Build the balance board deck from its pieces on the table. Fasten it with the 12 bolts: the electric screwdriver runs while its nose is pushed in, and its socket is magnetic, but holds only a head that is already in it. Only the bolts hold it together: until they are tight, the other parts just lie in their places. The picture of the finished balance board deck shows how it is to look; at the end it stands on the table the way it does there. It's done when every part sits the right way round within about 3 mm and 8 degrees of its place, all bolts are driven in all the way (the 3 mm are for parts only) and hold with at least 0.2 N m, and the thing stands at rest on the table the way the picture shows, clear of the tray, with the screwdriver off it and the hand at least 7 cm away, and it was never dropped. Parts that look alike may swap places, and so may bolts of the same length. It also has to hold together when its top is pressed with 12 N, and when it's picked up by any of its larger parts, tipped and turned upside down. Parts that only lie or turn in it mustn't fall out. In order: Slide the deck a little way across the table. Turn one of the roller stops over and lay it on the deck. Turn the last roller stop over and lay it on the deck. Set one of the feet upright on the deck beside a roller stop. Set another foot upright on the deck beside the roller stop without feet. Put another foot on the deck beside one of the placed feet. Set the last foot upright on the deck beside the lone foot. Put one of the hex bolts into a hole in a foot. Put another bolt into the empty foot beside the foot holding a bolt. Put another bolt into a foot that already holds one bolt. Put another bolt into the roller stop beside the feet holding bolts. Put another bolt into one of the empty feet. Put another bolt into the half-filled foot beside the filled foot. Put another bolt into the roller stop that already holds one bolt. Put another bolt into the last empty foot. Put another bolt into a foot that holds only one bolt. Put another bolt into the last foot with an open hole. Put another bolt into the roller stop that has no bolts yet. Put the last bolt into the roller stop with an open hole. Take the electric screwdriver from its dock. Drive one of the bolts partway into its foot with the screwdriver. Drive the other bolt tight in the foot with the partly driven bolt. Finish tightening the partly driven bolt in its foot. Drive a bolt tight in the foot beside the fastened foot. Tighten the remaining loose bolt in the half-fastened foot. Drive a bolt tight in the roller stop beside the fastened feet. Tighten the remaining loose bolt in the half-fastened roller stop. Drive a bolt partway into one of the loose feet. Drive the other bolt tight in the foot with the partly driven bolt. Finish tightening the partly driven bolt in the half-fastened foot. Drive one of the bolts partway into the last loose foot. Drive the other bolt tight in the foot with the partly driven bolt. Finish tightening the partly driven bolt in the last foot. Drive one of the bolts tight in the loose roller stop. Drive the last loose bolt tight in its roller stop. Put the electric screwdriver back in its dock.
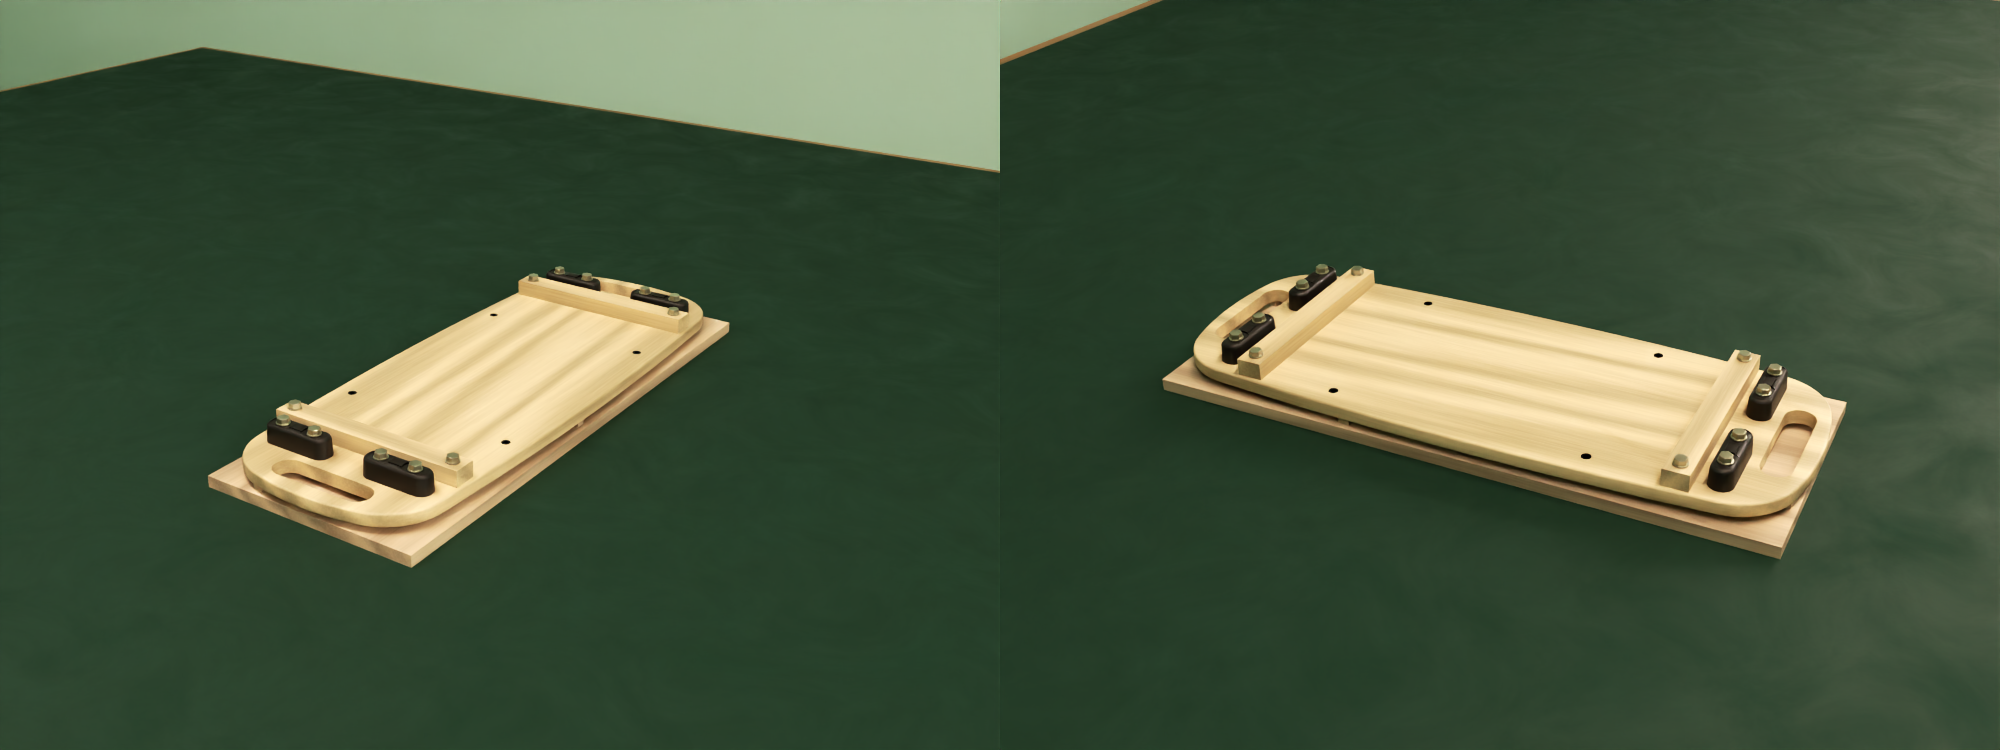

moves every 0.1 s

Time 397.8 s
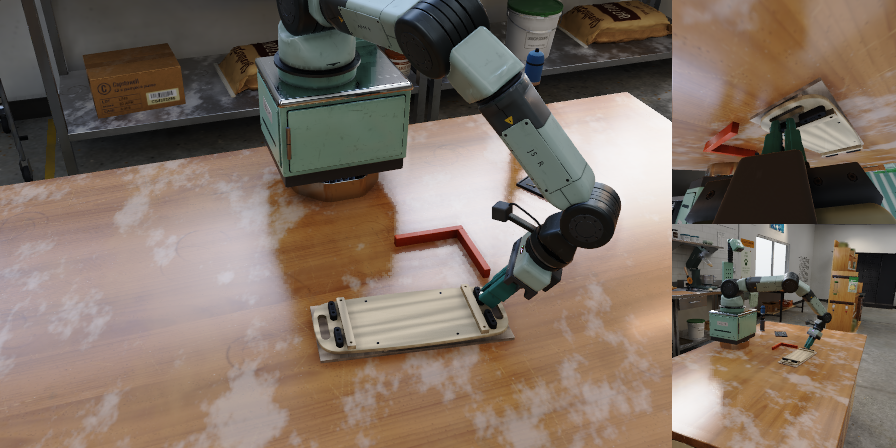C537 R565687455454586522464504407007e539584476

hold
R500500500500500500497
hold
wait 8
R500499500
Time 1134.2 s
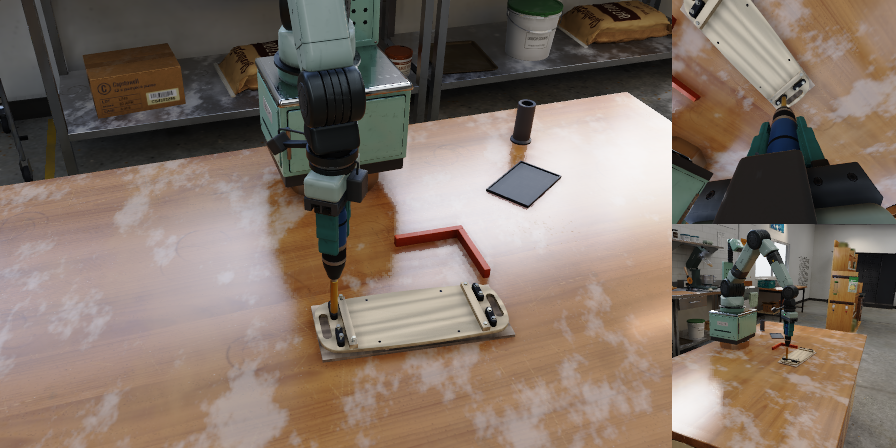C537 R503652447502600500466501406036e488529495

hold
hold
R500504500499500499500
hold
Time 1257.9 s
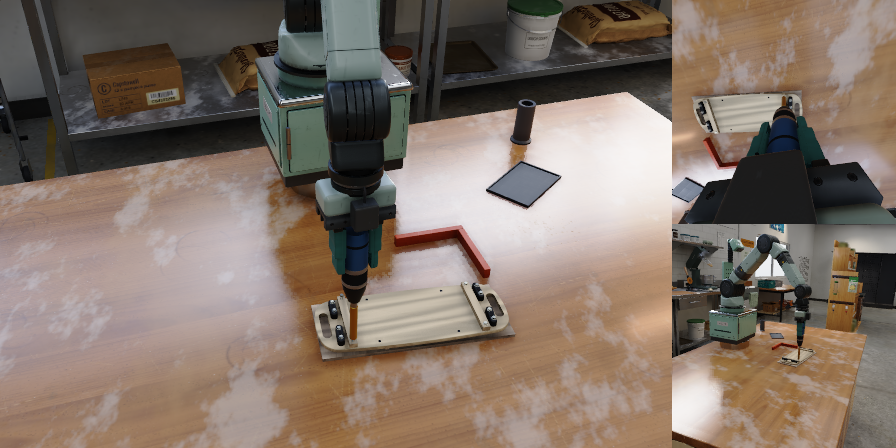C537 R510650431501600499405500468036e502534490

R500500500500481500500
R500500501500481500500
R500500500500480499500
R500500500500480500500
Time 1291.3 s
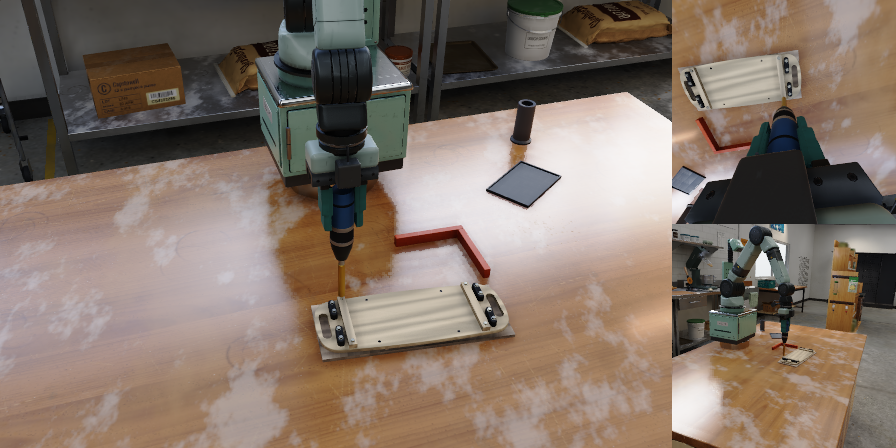C537 R506650455501600497402500481036e499523502

R500500500500519500500
R500499500500520500500
R500499500500514500500
R500500500
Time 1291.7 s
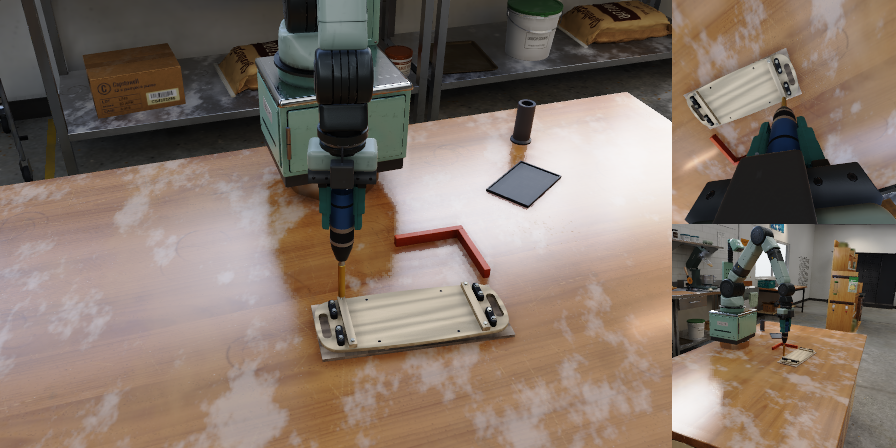C537 R506650455500600497400500504036e502524503

hold
R500500500500500500500
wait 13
R500501500
R500502500
R500503500
hold
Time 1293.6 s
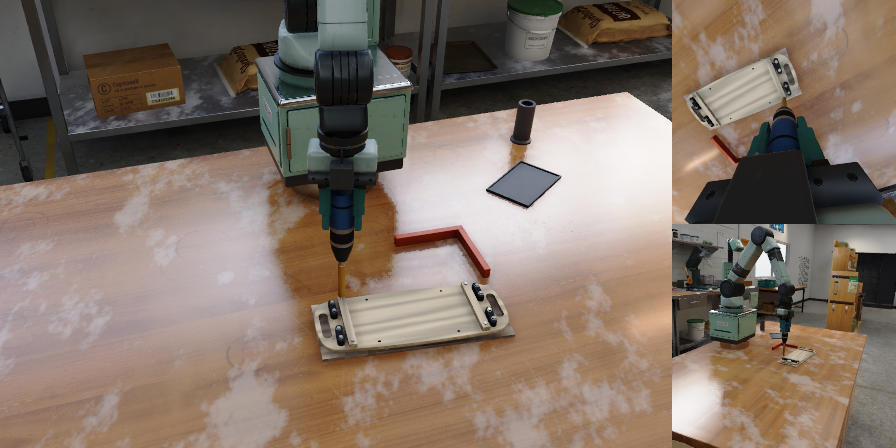C537 R506650455500600497400500504036e502524502

hold
R500502500
hold
hold
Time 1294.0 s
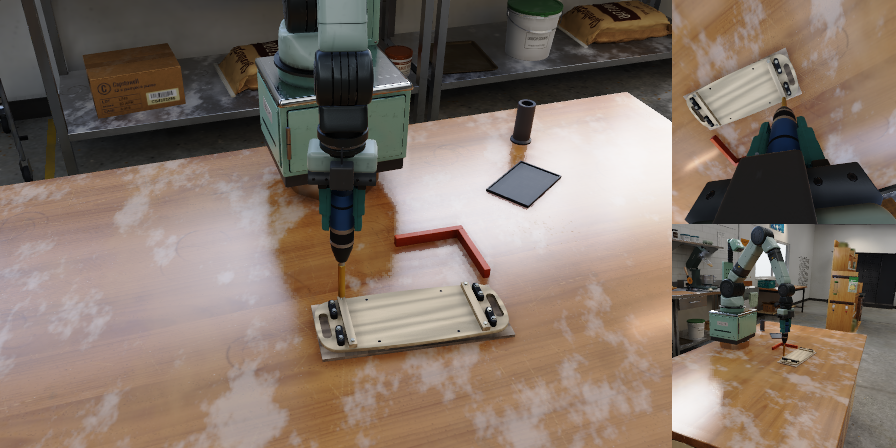C537 R506650455500600497400500504036e502524502

R500503500
hold
hold
hold
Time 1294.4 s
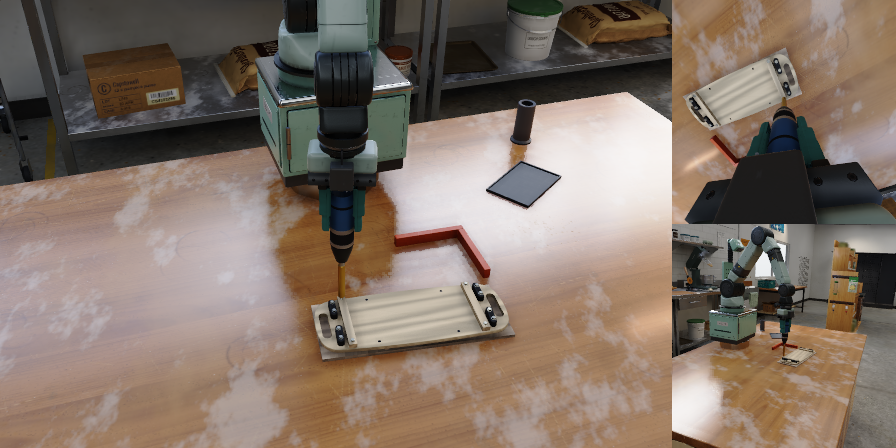C537 R506651455500600497400500504036e502524502

hold
hold
hold
hold
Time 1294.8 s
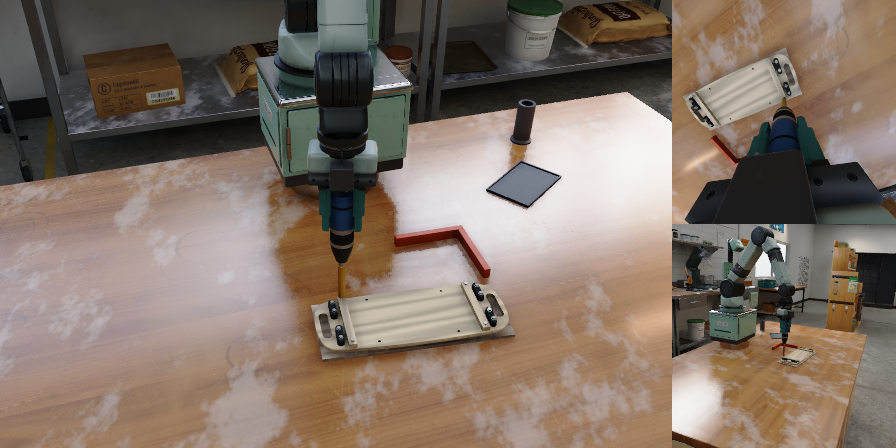C537 R506651455500600497400500504036e502524502

hold
hold
hold
R500502500
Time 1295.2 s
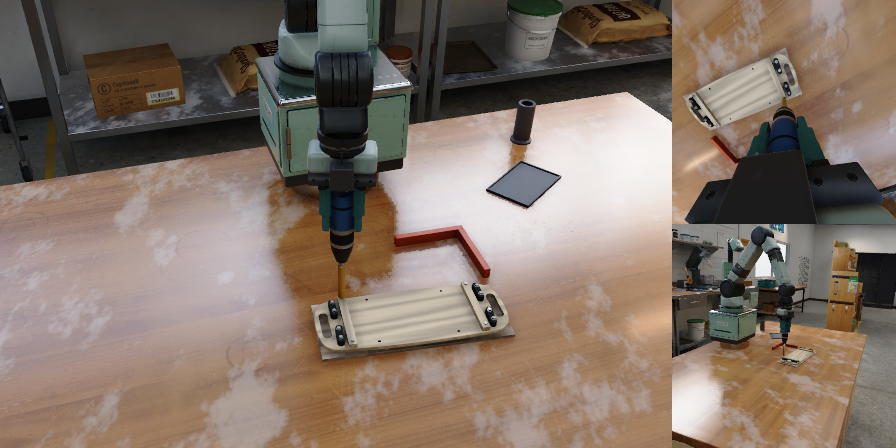C537 R506651455500600497400500504036e502524502

R500503500
R500504500
hold
hold
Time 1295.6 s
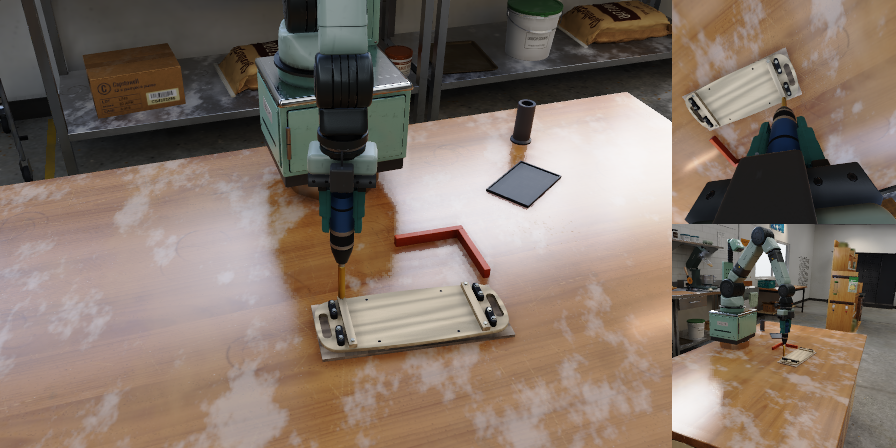C537 R506651455500600497400500504036e502524501

hold
R500503500
hold
R500503500
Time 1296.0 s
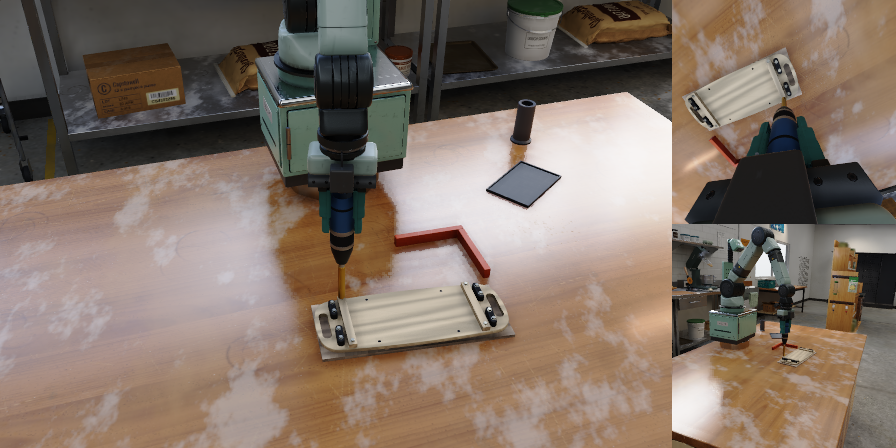C537 R506651454500600497400500504036e502525501

R500503500
hold
R500504500
hold
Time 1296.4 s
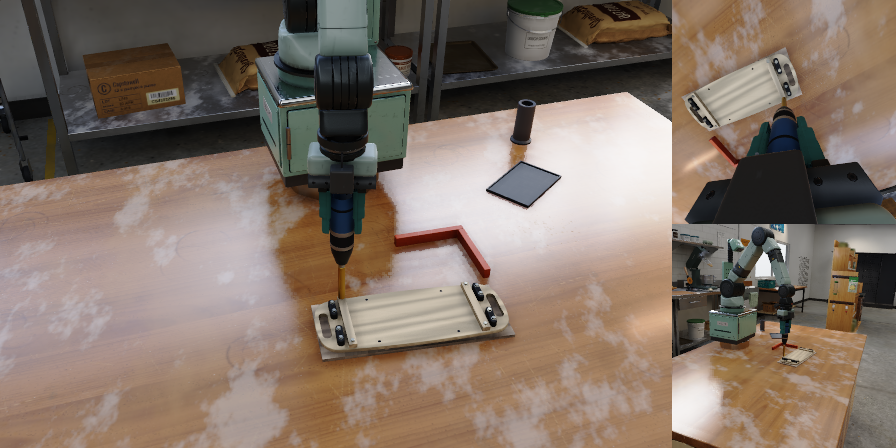C537 R506652454500600497400500504036e502525501

hold
hold
hold
R500503501
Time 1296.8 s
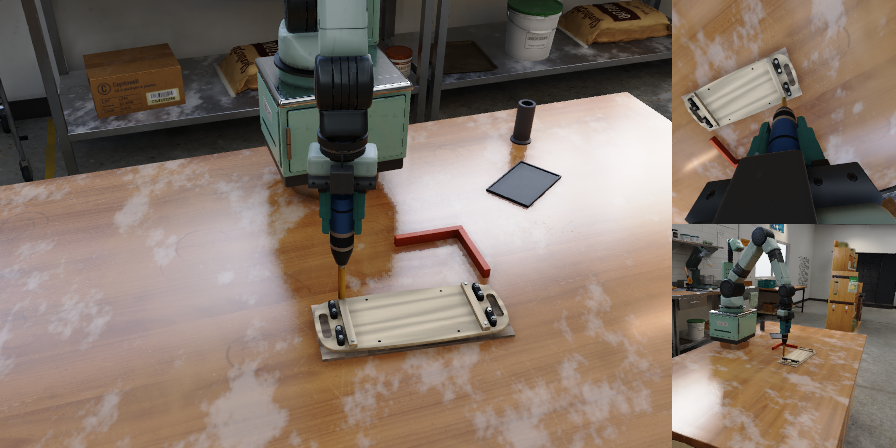C537 R506652454500600497400500504036e503525501

hold
R500504500
hold
R500503500
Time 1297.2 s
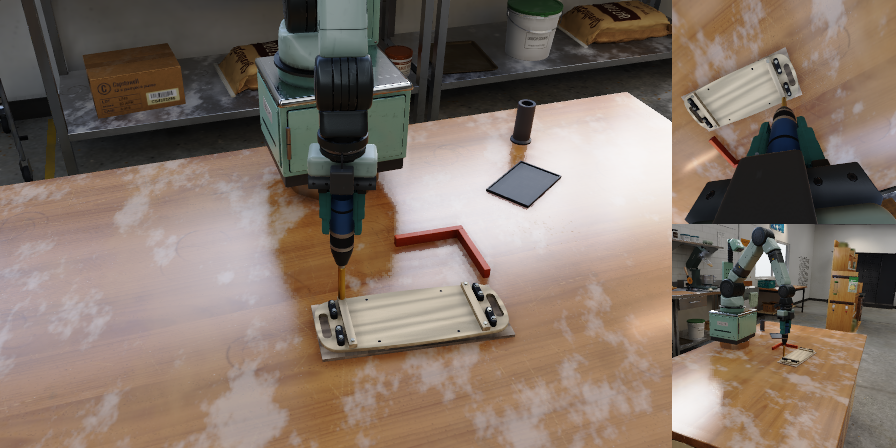C537 R506652454500600497400500504036e503525501

hold
hold
R500504500
hold
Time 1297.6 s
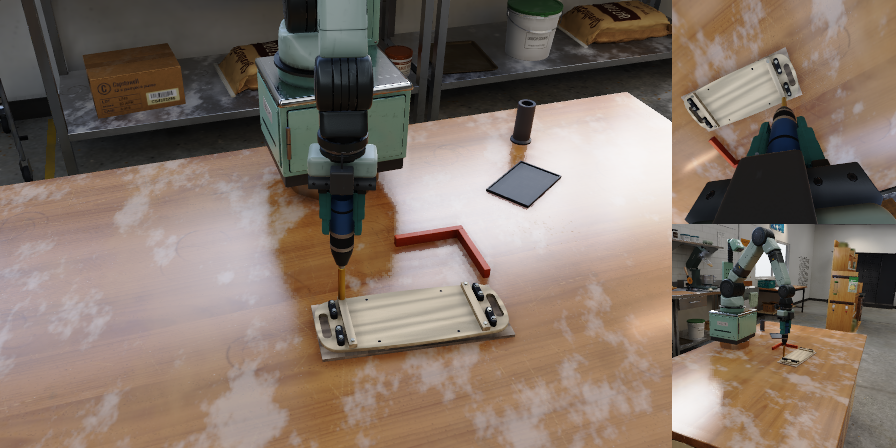C537 R506652454500600497400500504036e503525501

hold
hold
hold
hold
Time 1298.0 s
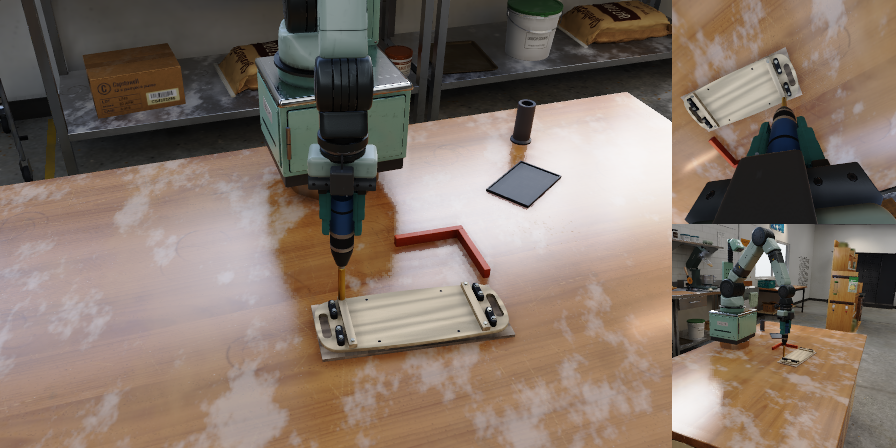C537 R506652454500600497400500504036e503525501

hold
R500504501
hold
hold
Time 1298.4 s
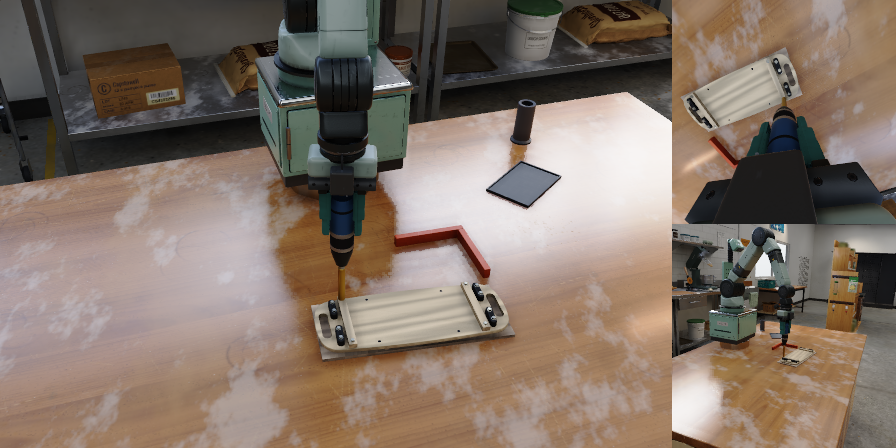C537 R506653455500600497400500503036e503525501

R500503500
hold
R500504500
hold
hold
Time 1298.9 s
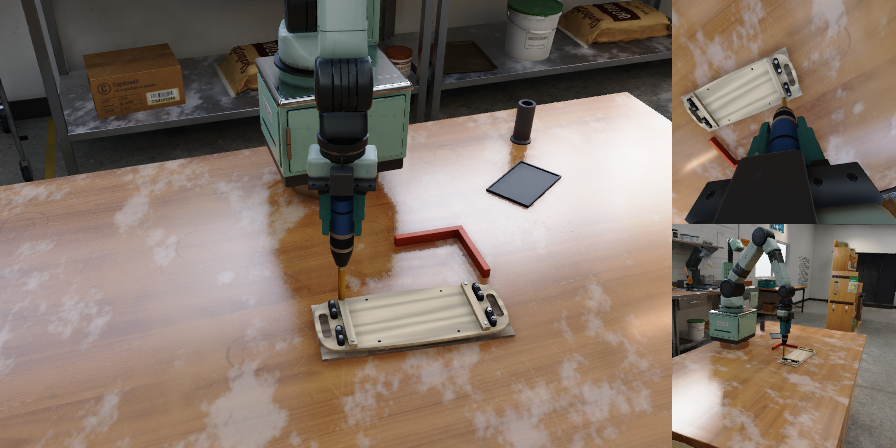C537 R506653454500600497400500504036e503525500

hold
hold
hold
hold
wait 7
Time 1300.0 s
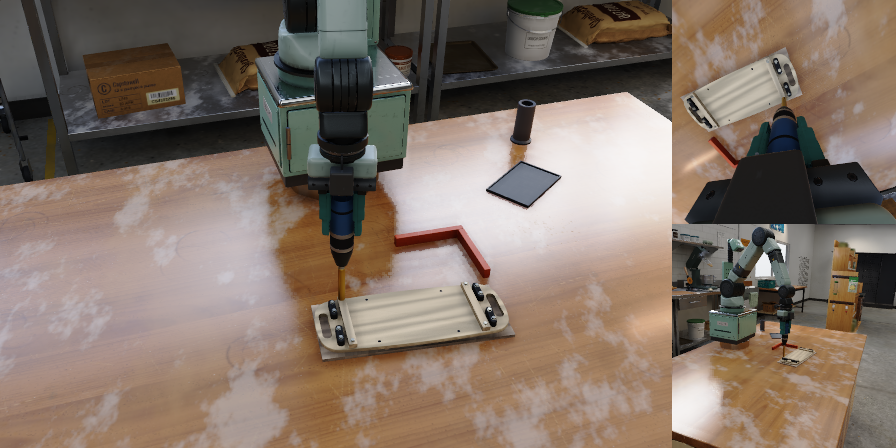C537 R506653454500600497400500504036e503525500

hold
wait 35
Re494502496
Re486502496
Re481503495
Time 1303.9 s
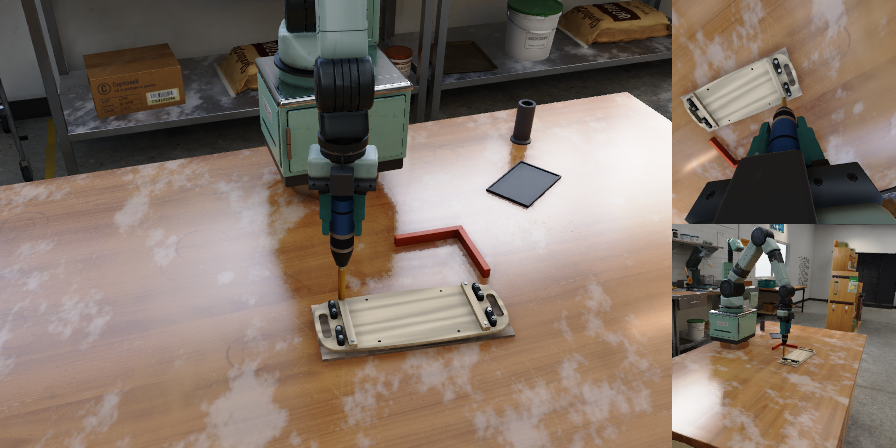C537 R506653454500600497400500504036e500525500

Re479503495
Re478504495
R499503501e480504496
R500500501
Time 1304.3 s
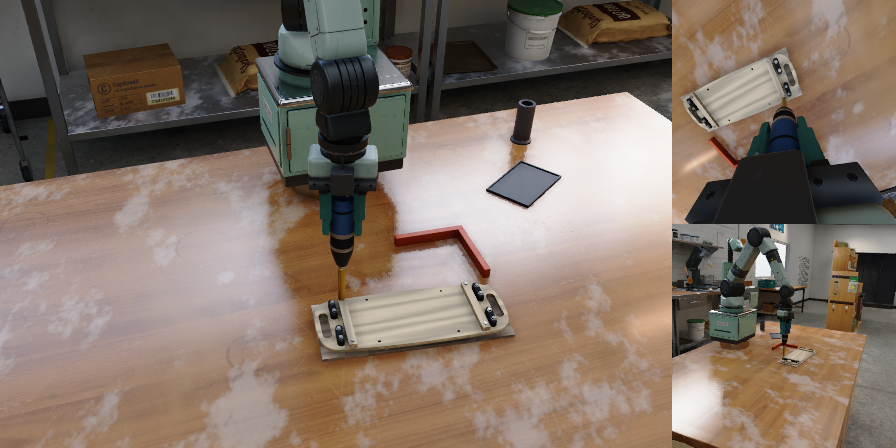C537 R506653455500600497400500504036e492526499

R501498501499500501500
R507499503497500505500
R512501506495500509500
R517501509493500512500
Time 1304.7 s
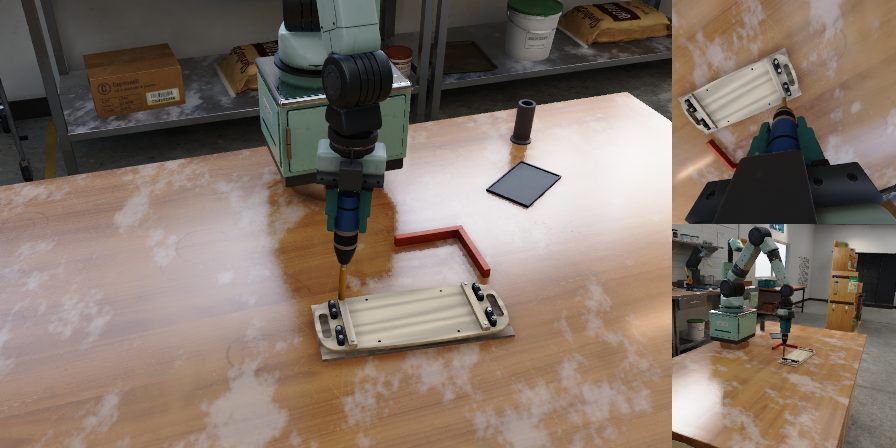C537 R508652456493600493400493504036e499524501

R519502510493500514500
R519504511493500514500
R519505512493500514500
R518506512493500513500
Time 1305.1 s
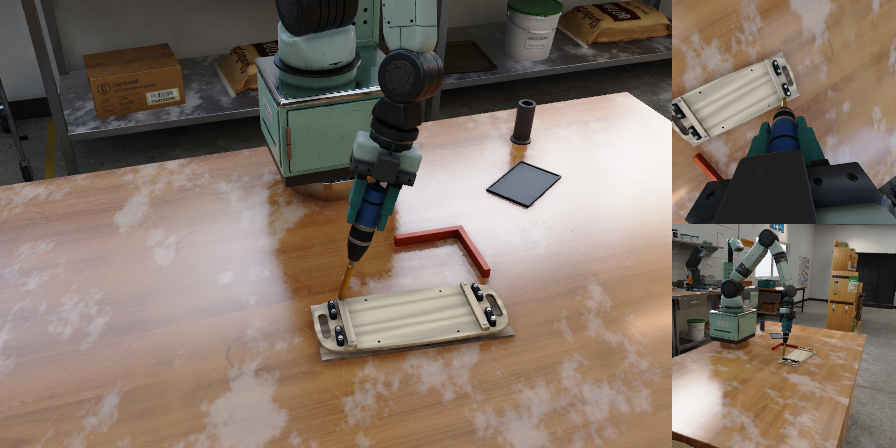C537 R515653460472594481404473506036e524525508

R516504509495500511500
R510500505497500506500
R502494501500500501500
R494489497502500496500
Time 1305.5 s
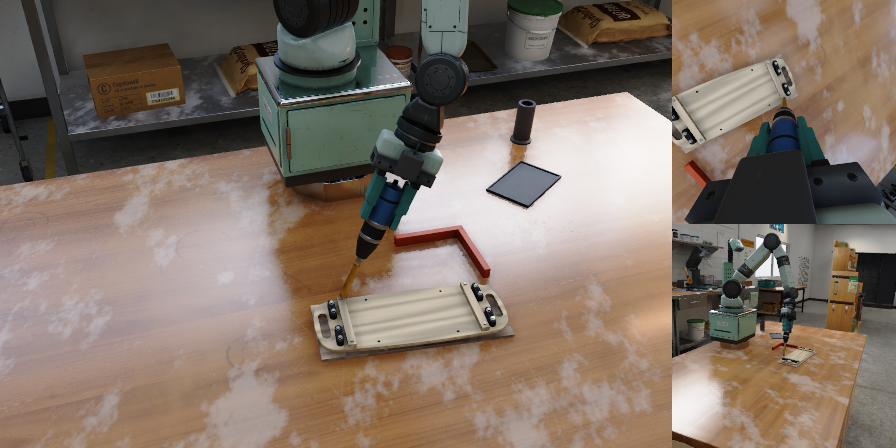C537 R519653462463590477407464508036e535528513

R491486495504500493500
R494488497
R499489501
R506488509500499499500
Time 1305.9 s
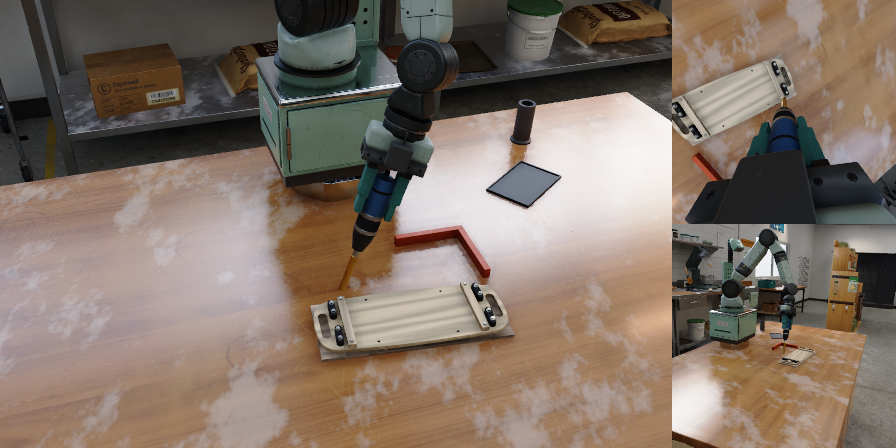C537 R517649461469593480405469507036e526523512

R511486516
R517483525501498499500
R521482532501497498500
R525482537502497497500
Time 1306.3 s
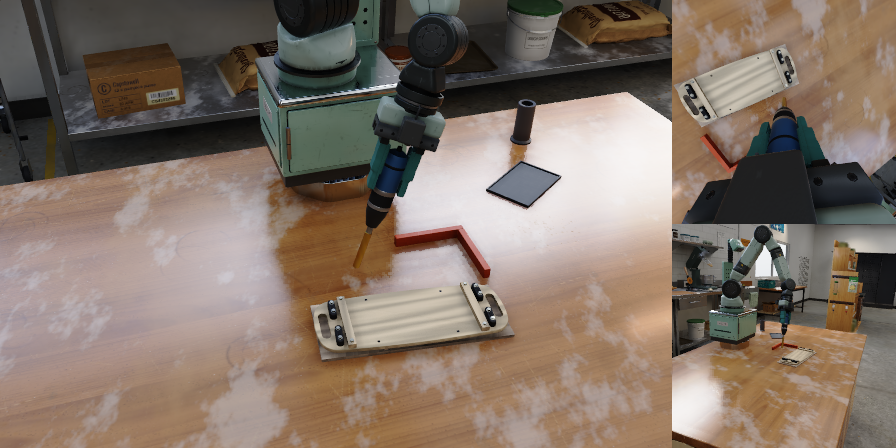C537 R523642470471594480404471504036e523518522

R527485539502497497500
R528486543502497498500
R528487545502496497500
R529486544502496497500
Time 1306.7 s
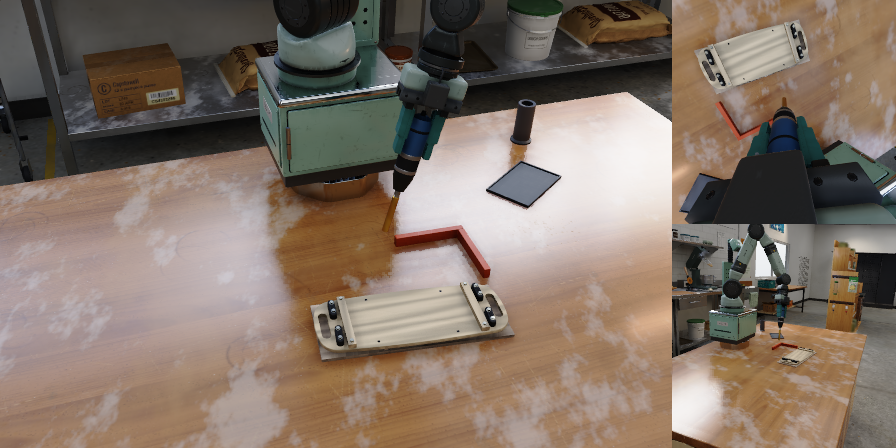C537 R535637487476595481403476499036e519513533

R529486542502497497500
R531487543502497497500
R531488546502497497500
R530490545502497498500
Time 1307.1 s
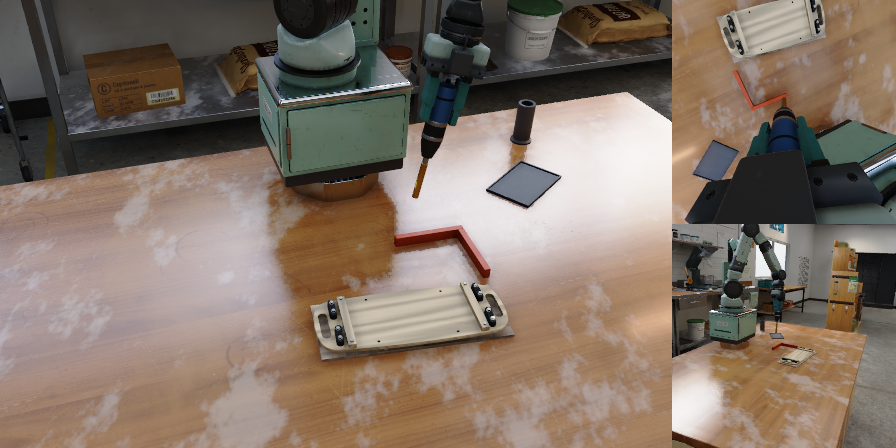C537 R547632505481597482402480493036e516510542

R529490545502496498500
R531489546503496497500
R531488546503497497500
R532489547503497497500
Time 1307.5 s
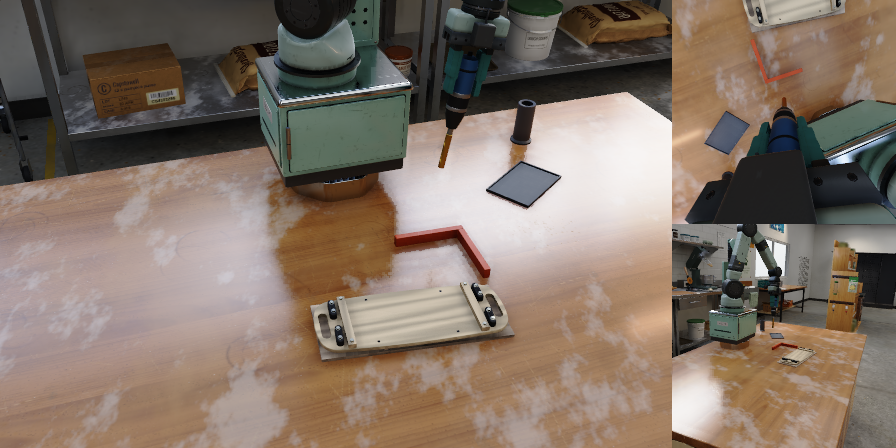C537 R559627523485598484402483488036e515509547

R531491546502496497500e506501503
R530493544502496497500
R529494543503497497500e513504497
R531496544503496498500
